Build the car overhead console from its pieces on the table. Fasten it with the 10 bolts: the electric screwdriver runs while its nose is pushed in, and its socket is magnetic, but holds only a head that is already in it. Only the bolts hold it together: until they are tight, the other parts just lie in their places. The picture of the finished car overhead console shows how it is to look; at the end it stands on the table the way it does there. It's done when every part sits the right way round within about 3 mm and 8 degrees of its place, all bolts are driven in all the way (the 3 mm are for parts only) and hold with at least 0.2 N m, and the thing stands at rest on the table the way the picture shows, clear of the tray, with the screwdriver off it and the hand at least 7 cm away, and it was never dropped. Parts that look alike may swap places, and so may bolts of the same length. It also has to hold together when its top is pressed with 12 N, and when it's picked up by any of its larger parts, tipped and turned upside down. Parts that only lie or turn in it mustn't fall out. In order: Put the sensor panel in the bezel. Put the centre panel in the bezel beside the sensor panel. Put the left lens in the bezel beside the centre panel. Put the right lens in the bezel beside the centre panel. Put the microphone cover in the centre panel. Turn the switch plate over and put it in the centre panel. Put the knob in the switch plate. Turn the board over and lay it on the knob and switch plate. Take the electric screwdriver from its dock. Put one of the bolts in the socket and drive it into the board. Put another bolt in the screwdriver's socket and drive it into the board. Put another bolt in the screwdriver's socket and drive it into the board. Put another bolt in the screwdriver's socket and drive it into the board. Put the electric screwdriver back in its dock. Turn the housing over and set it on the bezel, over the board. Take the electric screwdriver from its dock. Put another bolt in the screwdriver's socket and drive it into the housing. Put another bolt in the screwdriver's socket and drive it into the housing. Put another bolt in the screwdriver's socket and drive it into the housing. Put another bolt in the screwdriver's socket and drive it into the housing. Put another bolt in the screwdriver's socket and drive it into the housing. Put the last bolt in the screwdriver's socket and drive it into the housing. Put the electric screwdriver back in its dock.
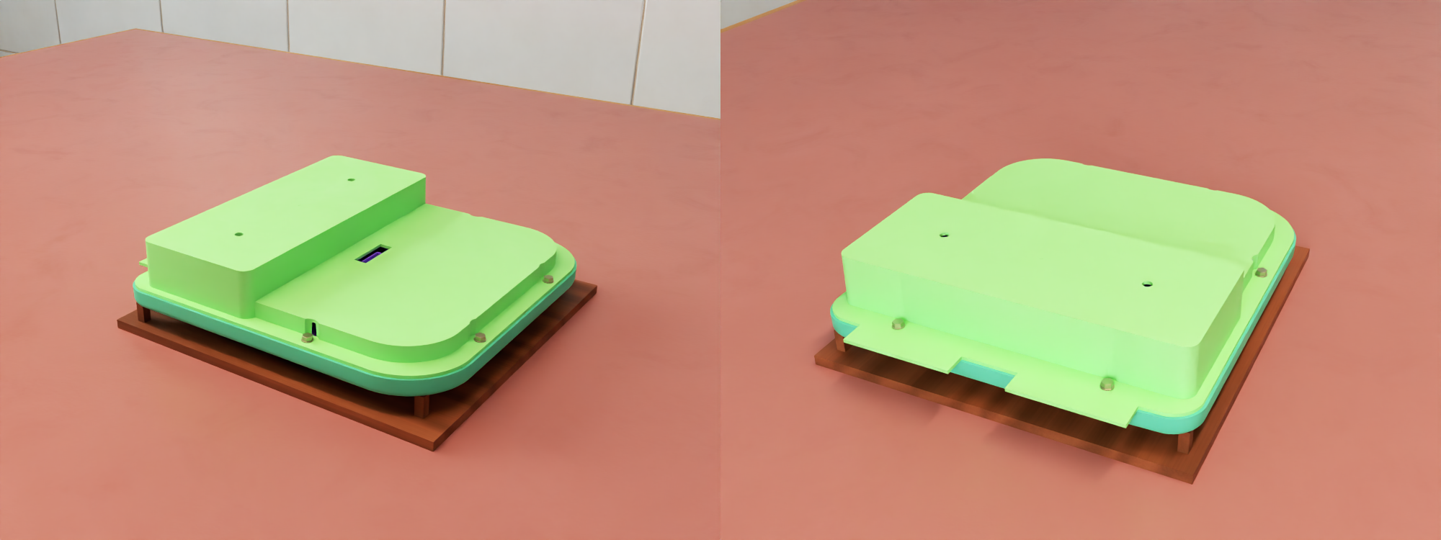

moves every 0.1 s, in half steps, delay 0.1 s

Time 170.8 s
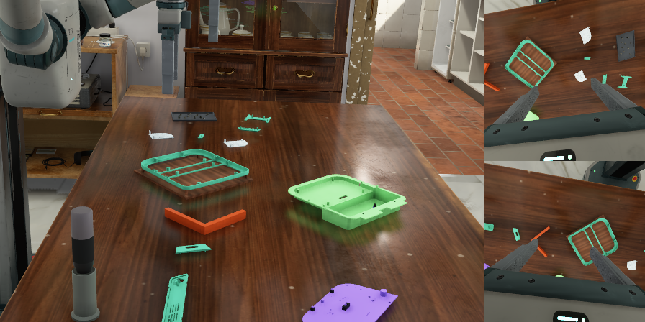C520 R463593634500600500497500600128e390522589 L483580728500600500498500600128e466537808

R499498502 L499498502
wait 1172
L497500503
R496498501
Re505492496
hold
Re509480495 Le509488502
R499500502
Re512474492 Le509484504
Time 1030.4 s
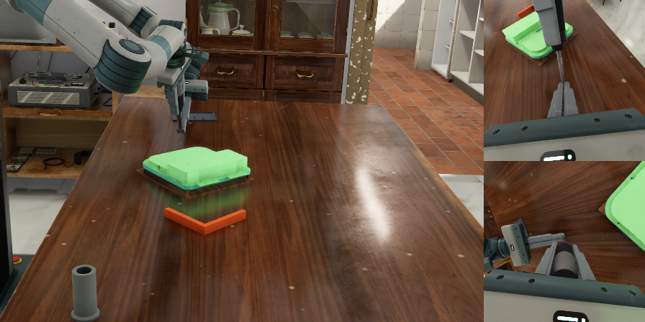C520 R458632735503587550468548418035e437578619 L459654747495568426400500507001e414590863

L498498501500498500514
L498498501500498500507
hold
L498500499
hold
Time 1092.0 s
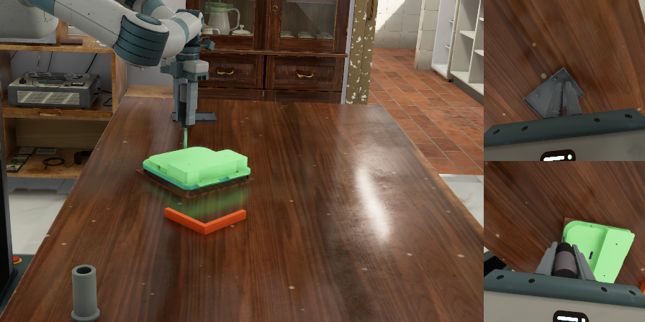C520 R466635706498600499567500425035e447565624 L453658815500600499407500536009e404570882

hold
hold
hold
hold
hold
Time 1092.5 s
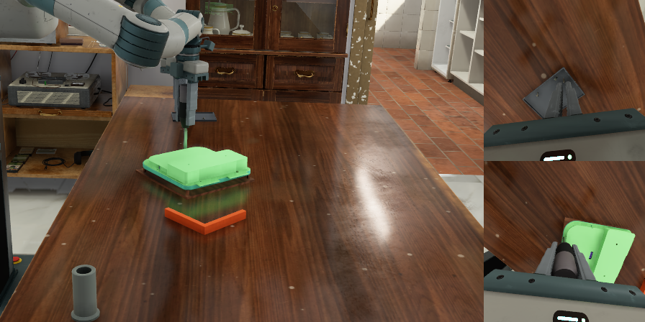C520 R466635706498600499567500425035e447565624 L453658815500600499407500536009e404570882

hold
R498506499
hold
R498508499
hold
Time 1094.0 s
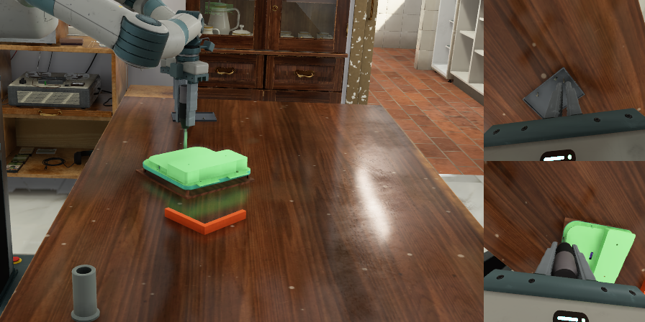C520 R466636706499600499567500426035e447566624 L453658815500600499407500536009e404570882

hold
hold
hold
hold
Re472578510
hold
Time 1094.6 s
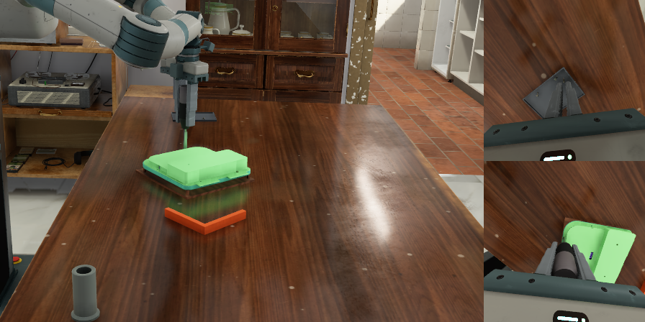C520 R466636706499600499567500426035e447566624 L453658815500600499407500536009e404570882

hold
R497506497
hold
hold
hold
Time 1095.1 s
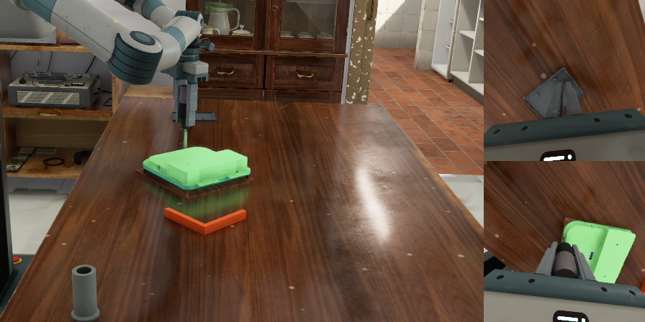C520 R466636706499600499567500426035e443575625 L453658815500600499407500536009e404570882

hold
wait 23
R498504499 L499500498
R498498499 L499510498
R498492499499500498500 L500518500
R492492500497500490500 L498524501
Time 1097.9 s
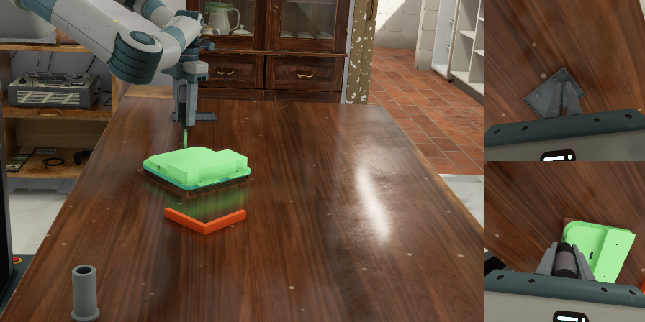C520 R466635706499600499567500425035e443575625 L453659815499600499407500536009e404570882

R484494502493500481500 L500522500
R476498505490500472500 L498516499
R472500506487500468500 L498512499
R472502506487500468500e513500523 L497508497
R472502506488500470500e523488531
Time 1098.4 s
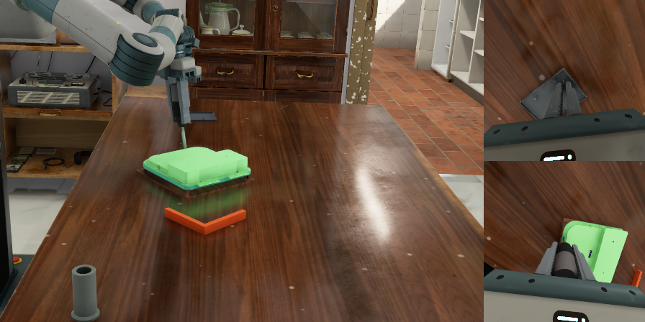C520 R462635707516599494566485426035e444576627 L453663816499600499407500536009e404572881

R473504508488500470500e531478535 L499502498
R475504507489500474500e533478543 L499502498500500500503
R477504506489500476500e534478547 L499502498500500500503
R479502506491502482500e531476545 L499502498500500500495
R483498505494502487500e527474536
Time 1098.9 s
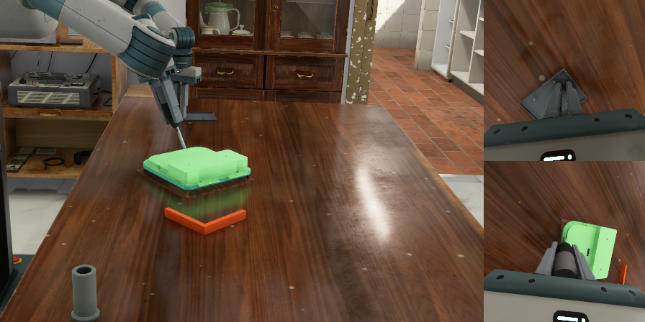C520 R458636709537592486560465428035e449573634 L453663815500600499407500536009e404572881

R488490501e523468523
R490476503499500498500e525454516
R491460507502498501500e528436511 L498498499500502500497
R492450523515496510500e520424488 L499490502500508500500
R495448541533494520500 L502482506500518500500
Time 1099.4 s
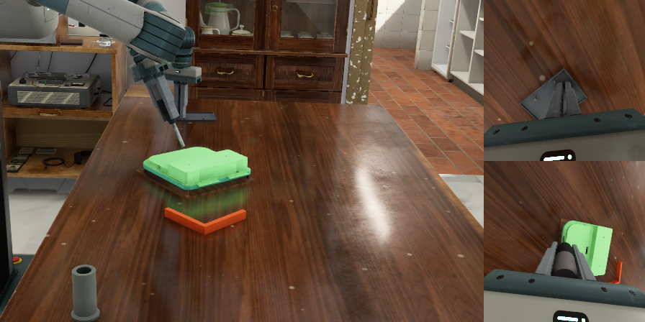C520 R456633710541590485558462428035e454566640 L454663815499600500407500536006e404572881

R501460564557492532500 L507482509500536500500
R506474579574490542500 L511486509500554500500
R512484582581488544500 L513492511500564500500
R516488579576488541500 L516494512499564498500
R515498568563492532500 L511500511500550500500
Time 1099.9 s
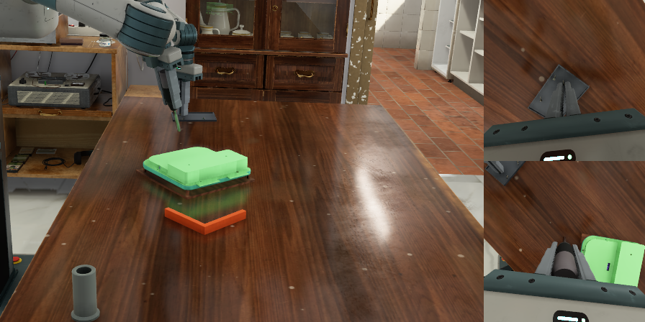C520 R456627724515596525567509426035e449559625 L456661817499600500423500563006e405569882

R510512557546494523500 L508506508500534500500
R506522542528496513500 L503512503500518500500
R502526529 L499514498500510500504
R500520516
R498512509
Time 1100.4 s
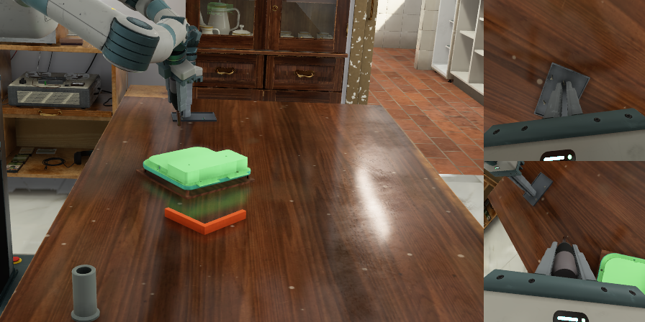C520 R458631734501587549567536435035e442566617 L457663819499600500437500578010e406569882

R499504502
L499496498499498498500
R499498498 L499486498499490498500
R499498498499500498500 L498478499500478500500
L496478499500452500500
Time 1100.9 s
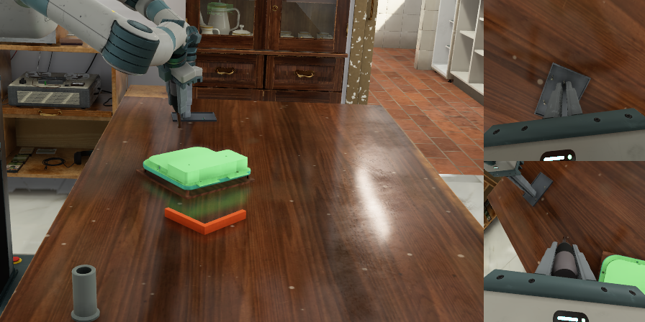C520 R458632735501587550567536435035e442568618 L457662818500600499435500576010e406569882

L495484497500428500500
L495492497500404500500
L495494495500390500500
L493494496501382502500
L492494494501380502500e496516495
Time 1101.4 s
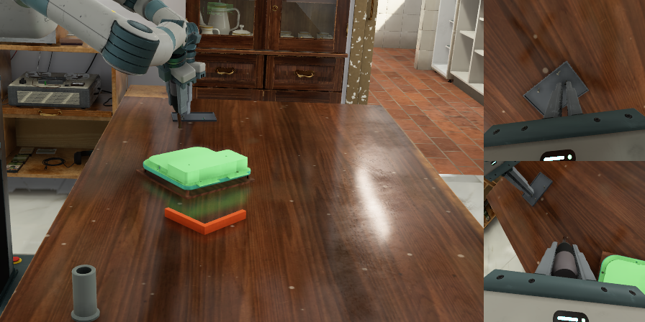C520 R458632735502587549567536435035e442568618 L457660818500600499404500528010e404570882

L492494494500380500500
L492496494502380499500
L490496494500380500500
L492496494500380500500
L492496494500380500500
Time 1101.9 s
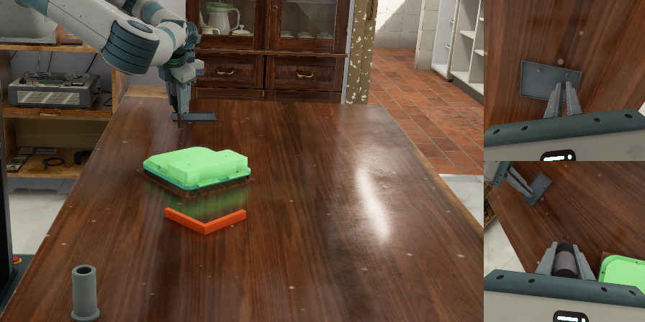C520 R458632735502587549567536435035e442568618 L455659817499600499417499445010e402574881

L492494494500380500500
L492494494500380500500
L492494494500380500500e494522493
L494496493500378500500
L494496493501380502500
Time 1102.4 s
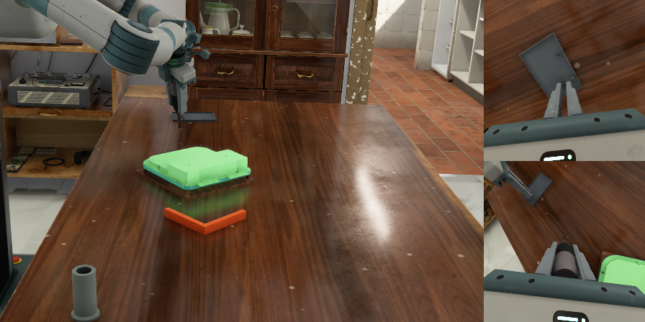C520 R458632735502587549567536435035e442568618 L454658816500600498488498401010e399579881

L494496493501386502500
L493494496500398500500
L493496498502418499500
L495498497502440499500
L498498499502466499500
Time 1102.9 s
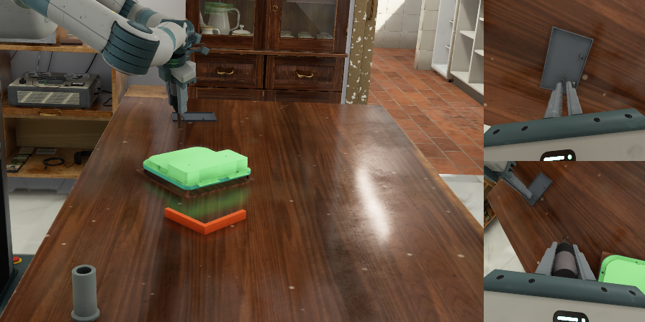C520 R458632735502587549567536435035e442568618 L453658815500600499558499418010e396584879

L499498498500484500500
hold
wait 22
L498500499
L498510501
L496520501
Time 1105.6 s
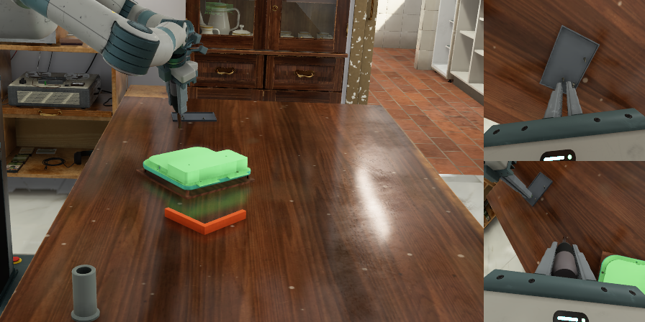C520 R458632735502587549567536435035e442568618 L453658815500600499566499425010e396585879

L496524501
L496520499
L498516499
L498512499
L498508501
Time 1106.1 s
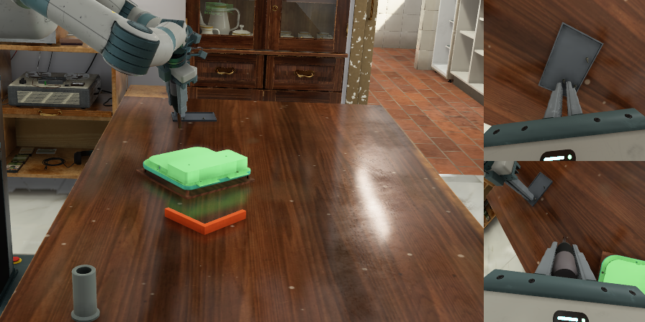C520 R458632735502587549567536435035e442568618 L453662815500600499566499425010e395587878

L500504500
hold
L500500500500500500503
L500500500500500500503
L498502501500500500495
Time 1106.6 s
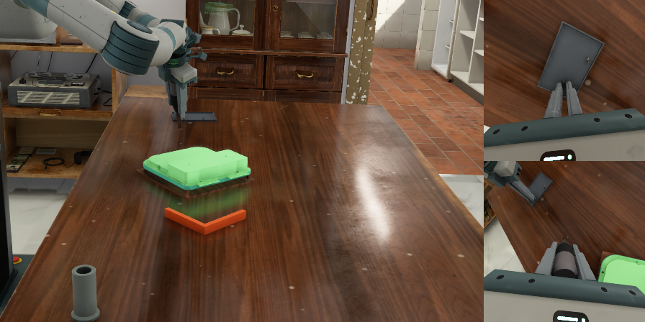C520 R458632735502587549567536435035e442568618 L453663815500600499566499425013e395587878

hold
hold
hold
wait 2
L498500501500500500497
hold
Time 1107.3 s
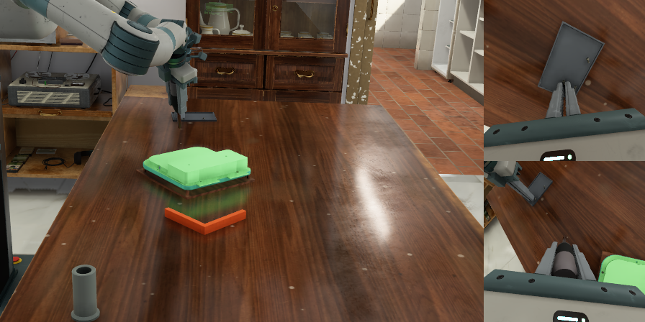C520 R458632735502587549567536435035e442568618 L453663815500600499566499425006e395587878

hold
hold
L499496498500500500497
L499480496
L501464489496508499500
L502460468488530495500
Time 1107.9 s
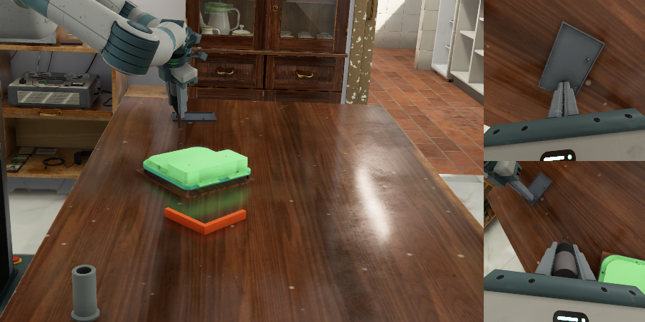C520 R458632735502587549567536435035e442568618 L453663815500600499566499425002e395587878

L505468445479556493500
L508482423472580489500e516490498
L513490411467594486500
L513494405464602483500
L511494399465604479500
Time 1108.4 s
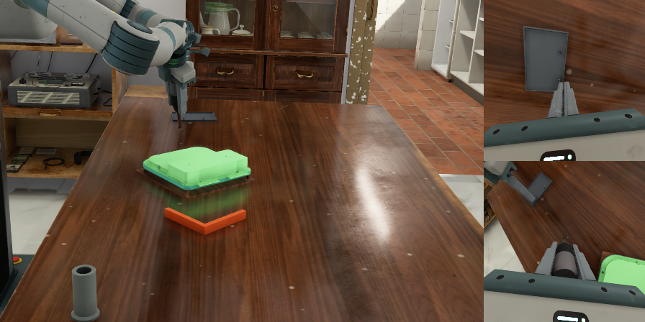C520 R458632735502587549567536435035e442568618 L455657804502599485532485406002e398585878

L511492399463602471500
L511494399464600467500
L511492399462598461500
L509492398463598456500
L507490398461594451500
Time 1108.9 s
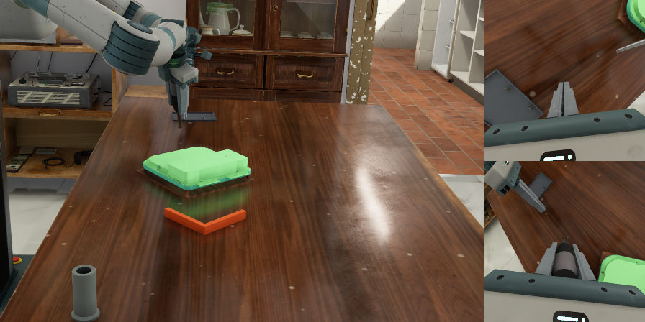C520 R458632735502587549567536435035e442568618 L458656784500591459458463417002e401587875

L506490396462592446500
L507488400461588440500
L509488404462584438500
L511488414462576440500
L510492425469564448500
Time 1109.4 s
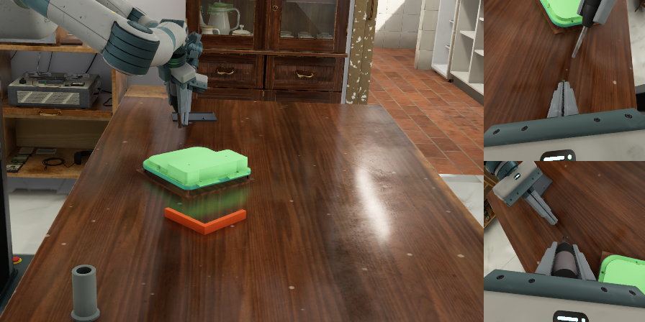C520 R458632735502587549567536435035e442568618 L460654763498577437407476473002e404593869

L504500441477544463500
L498508457488526478500
L496510472
L496506487499504496500
L496504495
